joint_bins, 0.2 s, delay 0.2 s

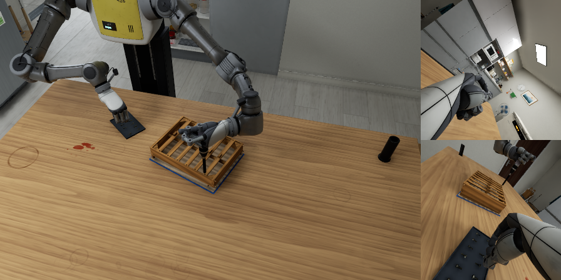R joints 55 25 -76 121 32 -70 51, 466 127 813, -3 3 -100, 57 82 1, 0, tips 18 42 122, 19 61 124, 7 47 80, -11 44 71. L joints 30 57 9 64 133 -75 22, 670 476 1055, -5 -100 7, -100 5 1, 0, tips 25 -82 121, 25 -87 104, 5 -36 68, -13 -36 65. Torso joints 668. Base. Camera 1395 764 1816, -66 -18 -73, -25 97 -1

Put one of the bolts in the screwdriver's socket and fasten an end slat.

128 128 128 128 128 128 128 0 128 128 128 128 128 128 128 128 128 128 128 128 128 128 128 128 128 128 127 0 128 128 128 128 128 128 128 128 128 128 128 128 128 128 128 128
